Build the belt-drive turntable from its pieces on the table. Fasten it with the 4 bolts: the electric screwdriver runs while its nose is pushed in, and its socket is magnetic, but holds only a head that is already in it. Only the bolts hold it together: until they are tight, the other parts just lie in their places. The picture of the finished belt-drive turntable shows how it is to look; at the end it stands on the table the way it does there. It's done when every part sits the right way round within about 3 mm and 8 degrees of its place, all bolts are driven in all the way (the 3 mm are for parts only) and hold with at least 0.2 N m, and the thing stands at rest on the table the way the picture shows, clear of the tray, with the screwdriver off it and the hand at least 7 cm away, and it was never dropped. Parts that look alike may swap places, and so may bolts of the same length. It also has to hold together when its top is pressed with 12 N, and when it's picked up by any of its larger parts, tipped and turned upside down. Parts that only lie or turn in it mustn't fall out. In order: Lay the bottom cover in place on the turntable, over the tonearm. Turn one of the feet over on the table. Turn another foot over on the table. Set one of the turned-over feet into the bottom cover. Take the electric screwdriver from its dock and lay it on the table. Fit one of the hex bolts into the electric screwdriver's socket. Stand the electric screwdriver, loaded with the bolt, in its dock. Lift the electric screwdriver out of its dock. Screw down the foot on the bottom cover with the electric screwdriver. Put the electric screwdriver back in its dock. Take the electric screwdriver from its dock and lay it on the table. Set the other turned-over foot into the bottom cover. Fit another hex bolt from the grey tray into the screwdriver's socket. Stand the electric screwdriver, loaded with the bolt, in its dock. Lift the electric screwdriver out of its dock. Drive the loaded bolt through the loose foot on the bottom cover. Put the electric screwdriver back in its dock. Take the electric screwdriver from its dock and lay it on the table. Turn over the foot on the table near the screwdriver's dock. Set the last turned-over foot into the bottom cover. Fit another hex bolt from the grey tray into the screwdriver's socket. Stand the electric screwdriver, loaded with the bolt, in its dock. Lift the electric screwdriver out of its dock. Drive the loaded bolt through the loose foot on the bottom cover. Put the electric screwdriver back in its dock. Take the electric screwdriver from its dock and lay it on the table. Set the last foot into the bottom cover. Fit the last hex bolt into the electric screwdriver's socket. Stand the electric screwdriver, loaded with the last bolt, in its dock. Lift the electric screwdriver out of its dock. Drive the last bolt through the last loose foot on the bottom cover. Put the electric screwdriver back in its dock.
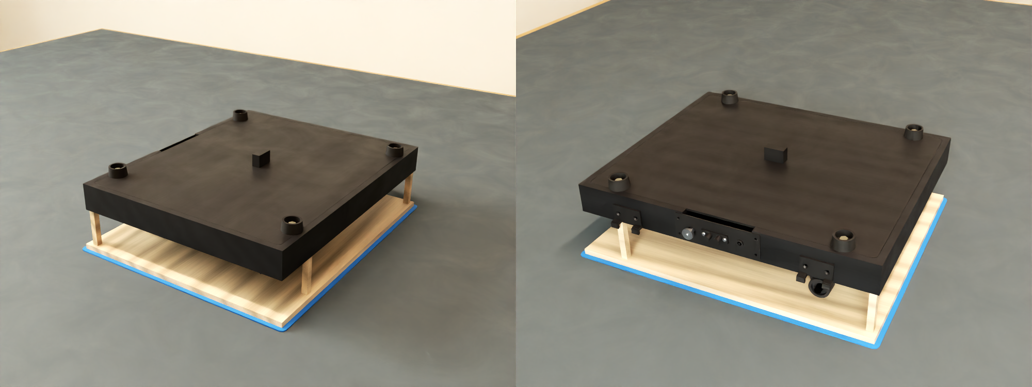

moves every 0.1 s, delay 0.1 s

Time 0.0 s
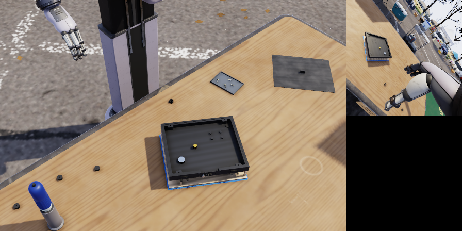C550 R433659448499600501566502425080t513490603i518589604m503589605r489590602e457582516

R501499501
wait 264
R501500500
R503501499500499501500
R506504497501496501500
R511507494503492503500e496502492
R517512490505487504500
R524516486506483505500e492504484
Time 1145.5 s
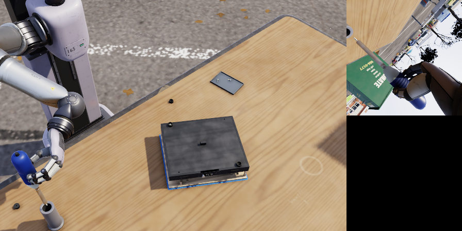C550 R419685361422515439562500421031t513518604i517562605m503562605r490562603e373654437

hold
Rt498515496
hold
hold
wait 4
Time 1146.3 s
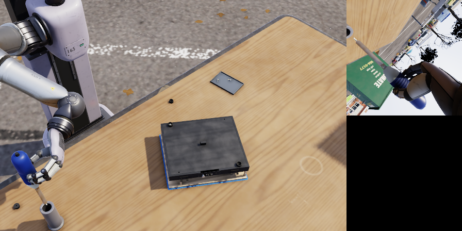C550 R419685361422515439562500421031t513518604i517562605m503562605r490562603e373654437

hold
hold
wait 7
Rt498515496
hold
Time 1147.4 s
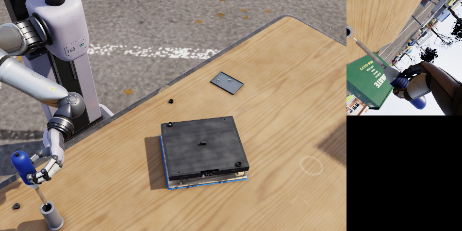C550 R419685361422515439562500421031t513518604i517562605m503562605r490562603e373654437

hold
hold
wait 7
Rr499498499
hold
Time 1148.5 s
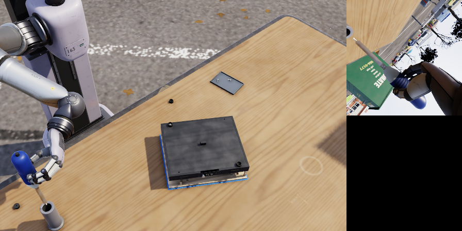C550 R419685361422515439562500421031t513518604i517562605m503562605r490562602e373654437

hold
Rr500499500
hold
hold
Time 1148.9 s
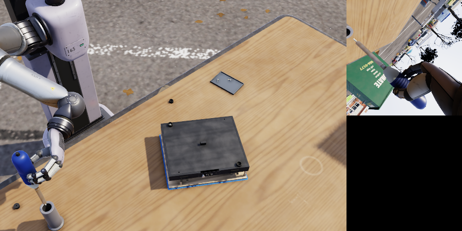C550 R419685361422515439562500421031t513518604i517562605m503562605r489562602e373654437

hold
hold
hold
hold
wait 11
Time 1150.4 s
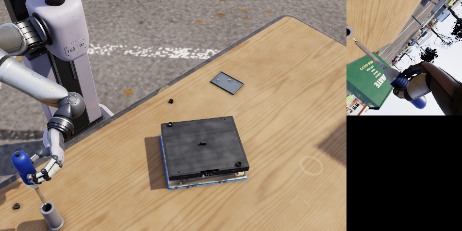C550 R419685361422515439562500421031t512518604i517562605m503562605r489563602e373654437

hold
R500500502500500501500
R500507503500500502500
R500516504501499503500
R500529503
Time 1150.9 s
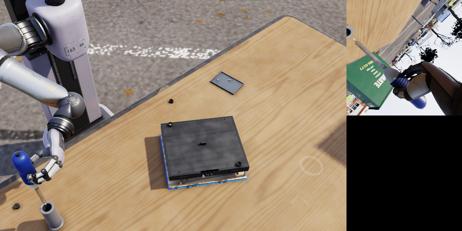C550 R419686361422514439562501421031t512518604i517562605m503562605r489563602e373654437

R500539503
R500547502
R500550503e510520489
R499547502
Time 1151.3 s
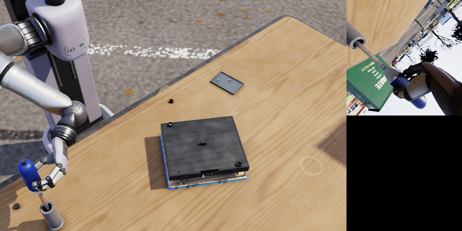C550 R419698362422513439562503422031t512518604i517562605m503562605r489563602e376658434

R499541502t499515496
R499532502
R500523502
R501513502i500489497
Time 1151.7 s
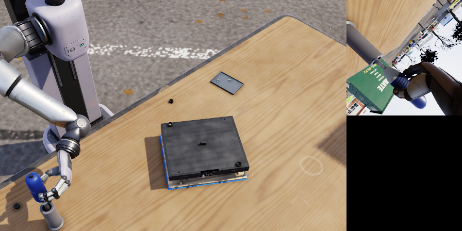C550 R418711362422513439562503422031t512518604i517562605m503562605r489563602e379663432

hold
hold
Ri500490498
hold
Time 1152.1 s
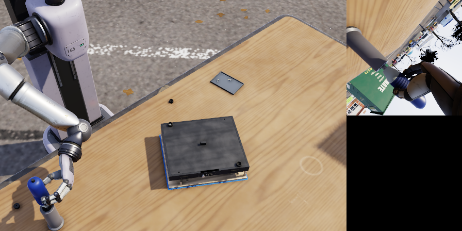C550 R418714362422513438562503422031t512518604i517561605m503562605r489563602e380664432

hold
hold
hold
Rt500515497
hold
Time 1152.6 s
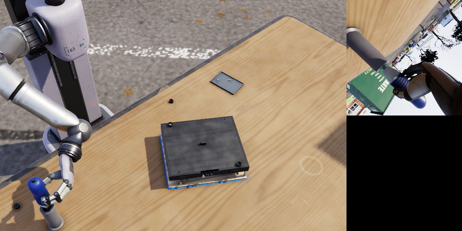C550 R418714362422513438562503422031t512518604i518562605m503562605r489563602e380664432

hold
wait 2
Rr501498500
hold
hold
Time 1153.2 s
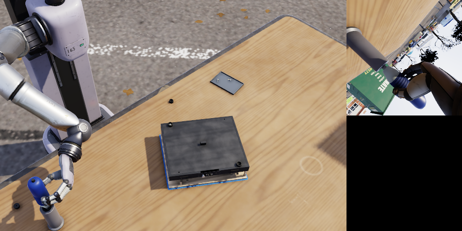C550 R418714362422513438562503422031t513518604i518562605m503562605r490562602e379664432

hold
hold
hold
Rt499516496
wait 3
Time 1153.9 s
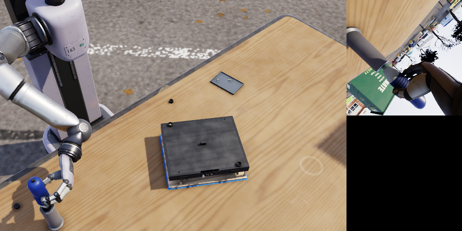C550 R418714362422513438562503422031t513518604i518562605m503562605r490562603e380664432

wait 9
Rt500516496m501497500
hold
hold
hold
hold
hold
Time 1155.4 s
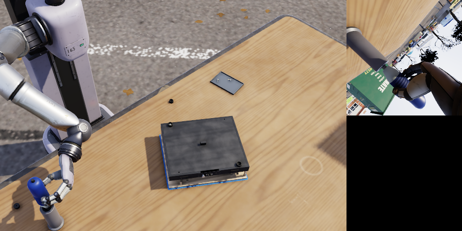C550 R418714362422513438562503422031t513518604i518562605m504562605r490562603e380664432

hold
hold
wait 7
R500499502
hold
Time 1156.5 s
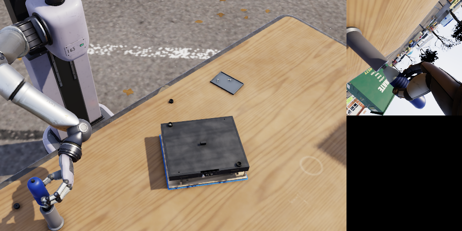C550 R418714362422513438562503422031t513518604i518562605m504562605r490562603e380664432

R500500501
R500501501
hold
R501501501
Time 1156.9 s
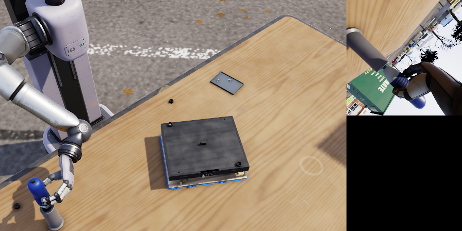C550 R418714362422513438562503422031t513518604i518562605m504562605r490562603e380664432

hold
R501501502m499497499
R500501502
R500502502
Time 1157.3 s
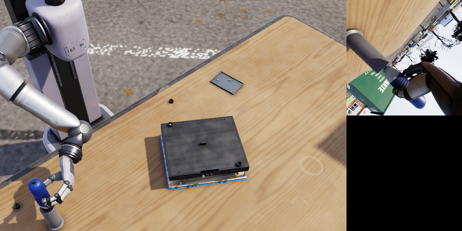C550 R419715362422513438562503422031t513518604i518562605m504562605r490562603e380664432

hold
R500501502
R500501502
R500498502
hold
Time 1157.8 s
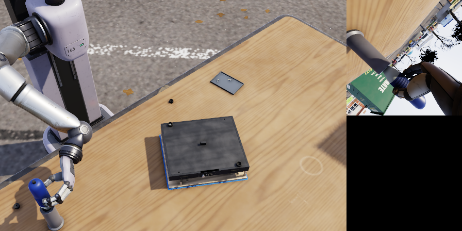C550 R419716362422513438562503422031t513518604i518562605m503562605r490562603e380665431

hold
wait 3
R500498501
hold
hold
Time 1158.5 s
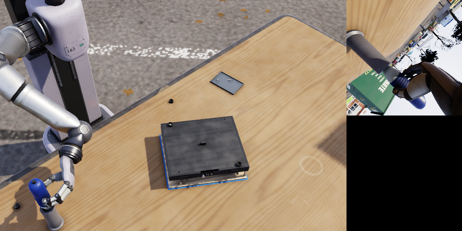C550 R419716362422513438562503422031t513518604i518562605m503562605r490562603e380665432

hold
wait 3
Rm501497499
hold
hold
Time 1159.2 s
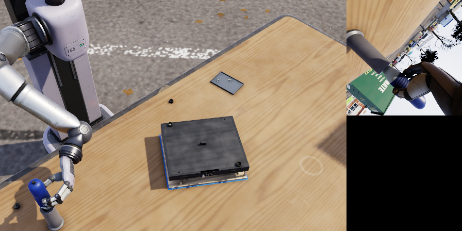C550 R419716362422513438562503422031t513518604i518562605m504562605r490562603e380665431

hold
hold
hold
hold
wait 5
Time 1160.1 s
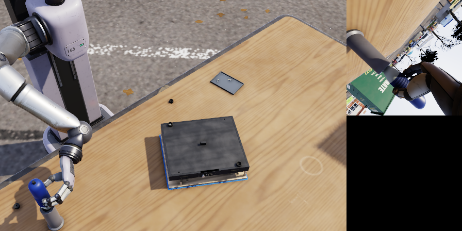C550 R419716362422513438562503422031t513518604i518562605m504562605r490562603e380665431

Rt500516496
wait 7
Rt501516496
hold
hold
hold
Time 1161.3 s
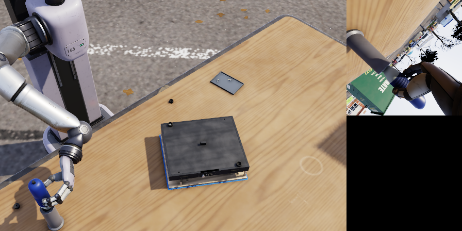C550 R419716362422513438562503422031t514518604i518562605m504562605r490562603e380665431

hold
hold
Rt500516496
hold
hold
Rm499497500
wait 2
R500497502m500497499
R500496502
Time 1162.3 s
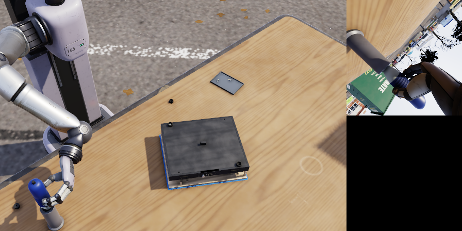C550 R419716362422513438562503422031t514518604i518562605m503562605r490562603e380665431

R499496501
R498496501
R498497501
Rt499516496
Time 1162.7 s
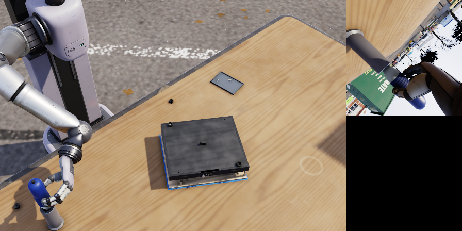C550 R418715362422513439562503422031t514518604i518562605m504562605r490562603e380664432

hold
hold
hold
hold
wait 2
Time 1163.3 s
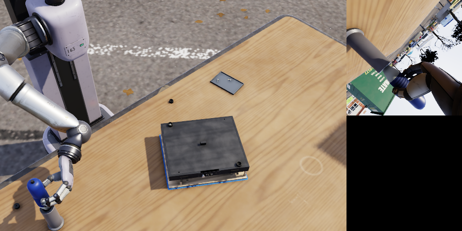C550 R418715361422513438562503422031t514518604i518562605m504562605r490562603e380664432

Rt498516496
hold
hold
hold
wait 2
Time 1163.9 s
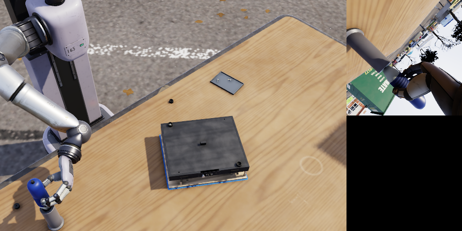C550 R418715361422513438562503422031t514518604i518562605m504562605r490562603e380664432

R500499501
R500500501
R501501502
R501501502
R501501502
R500501502
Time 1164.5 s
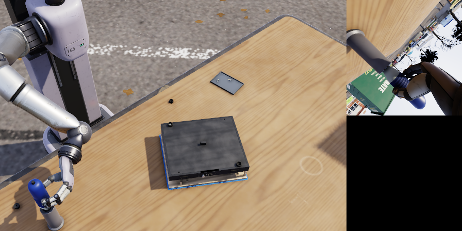C550 R418716361422513438562503422031t514518604i518562605m504562605r490562603e380665431

R500502501
hold
R500498502
Ri499489498
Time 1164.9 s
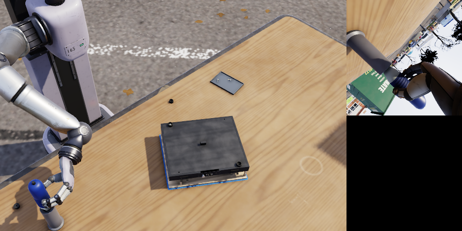C550 R418717361422513438562503422031t513518604i518562605m504562605r490562603e381665431

hold
R500498501
hold
hold
hold
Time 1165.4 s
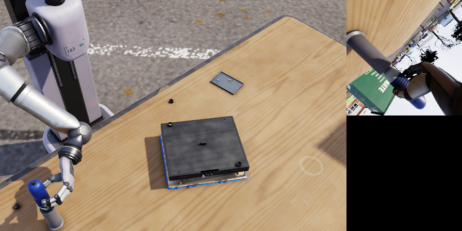C550 R418716361422513438562503422031t513519604i517562605m504562605r490562603e380665431

hold
hold
hold
hold
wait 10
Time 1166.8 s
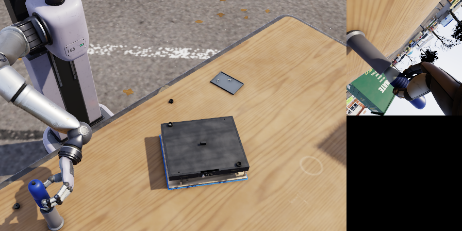C550 R418716361422513438562503422031t513519604i517562605m504562605r490562603e380665431

hold
hold
hold
Rr499498500
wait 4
Rr501497499
hold
hold
Rr500498500
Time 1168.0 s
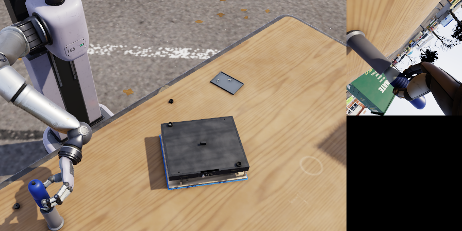C550 R418716361422513438562503422031t513518604i517562605m504562605r490562603e380665431

hold
hold
hold
hold
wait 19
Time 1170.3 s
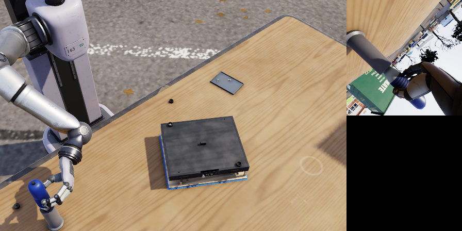C550 R418716361422513438562503422031t513518604i517562605m504562605r490562603e380665431

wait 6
Rt499515496
hold
hold
hold
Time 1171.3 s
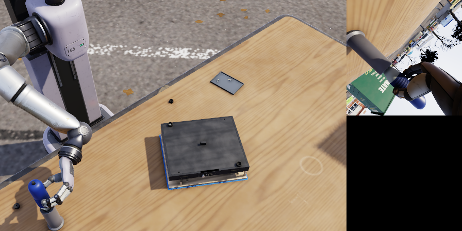C550 R418716361422513438562503422031t513518604i517562605m504562605r490562603e380665431

hold
hold
hold
hold
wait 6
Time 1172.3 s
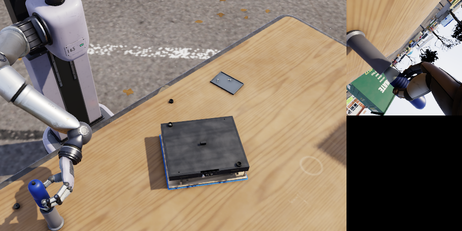C550 R418716361422513438562503422032t513518604i517562605m504563605r490562603e380665431

Rt499509498i500493499m500498500r500498500
Rt500502500i500499500m500499500r500499500
Rt500499500i500501500m500501500r500501500
Rt500498500i500503500m500503500r500503500
Rt500497500i500504500m500504500r500505500
Rt499493500i500506500m500506500r500507500
Rt499486500i500513500m500513500r500514499
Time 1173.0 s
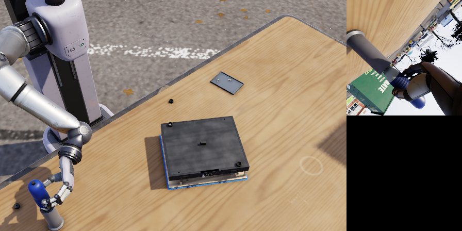C550 R418716361422513438562503422038t513515604i517566605m503566605r489566603e380665431

Rt500479500i500520500m500520500r500517499
Rt500480499m500519500r500517499
Ri500510498
Rr500506500
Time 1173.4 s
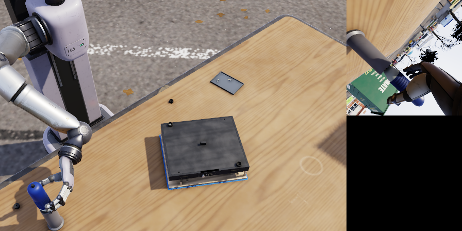C550 R418716361422513438562503422080t513493604i517586605m503587606r489585602e380665431

Rr500503500
Rr500502500
hold
hold
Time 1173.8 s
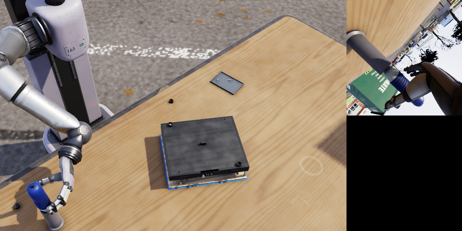C550 R418716361422513438562503422080t513490603i517586605m503590606r489590602e380665431

hold
hold
hold
hold
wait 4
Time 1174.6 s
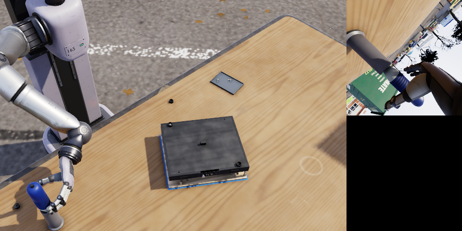C550 R418716361422513438562503422080t513490603i517586605m503590606r489590602e380665431

hold
hold
hold
hold
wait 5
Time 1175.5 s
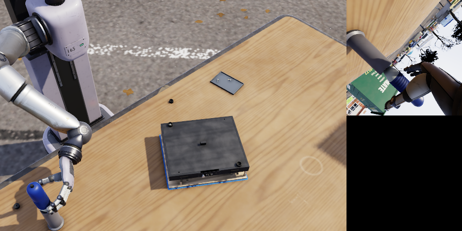C550 R418716361422513438562503422080t513490603i517586605m503590606r489590602e380665431

hold
hold
hold
hold
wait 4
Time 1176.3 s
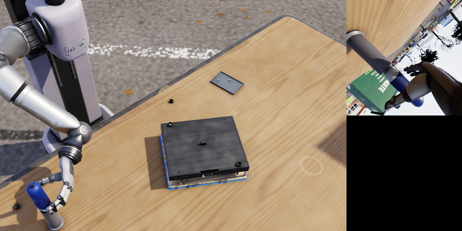C550 R418716361422513438562503422080t513490603i517586605m503590606r489590602e380665431

hold
hold
hold
hold
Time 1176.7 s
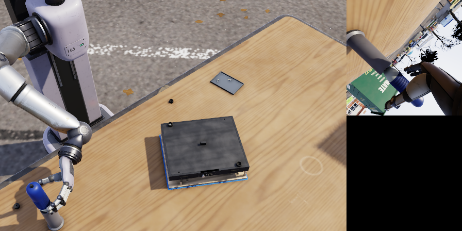C550 R418716361422513438562503422080t513490603i517586605m503590606r489590602e380665431

hold
hold
hold
hold
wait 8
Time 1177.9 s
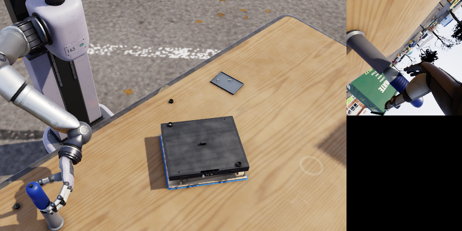C550 R418716361422513438562503422080t513490603i517586605m503590606r489590602e380665431

hold
hold
hold
hold
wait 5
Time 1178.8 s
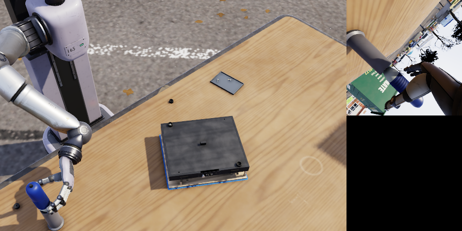C550 R418716361422513438562503422080t513490603i517586605m503590606r489590602e380665431

hold
hold
hold
hold
hold
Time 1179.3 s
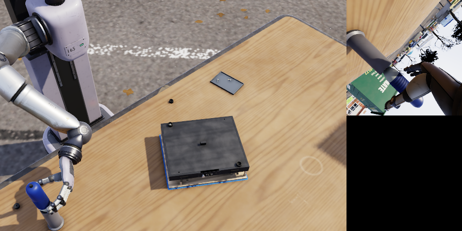C550 R418716361422513438562503422080t513490603i517586605m503590606r489590602e380665431

hold
hold
hold
hold
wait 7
